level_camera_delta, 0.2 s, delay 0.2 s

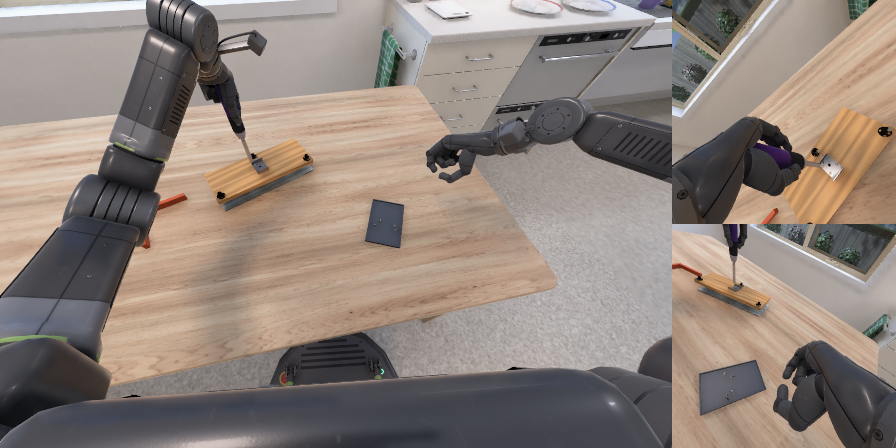R 243 400 387, -27 95 -15, -54 -2 84, 2, tips 17 35 106, 18 59 107, 6 43 74, -10 40 66, -22 39 60. L -250 334 521, -6 99 -8, 26 -6 -96, 21, tips 23 -30 123, 24 -66 125, 5 -66 125, -10 -43 56, -22 -42 51. Base. Head -3 53. Camera 555, 0 85 53, 100 0 0

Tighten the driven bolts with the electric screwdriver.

R500500499500500500499t500500500i500500500m500500500r500500499l500500500 L502512499500500500485t499478491i498511497m500507497r500500500l501501501 B500500500
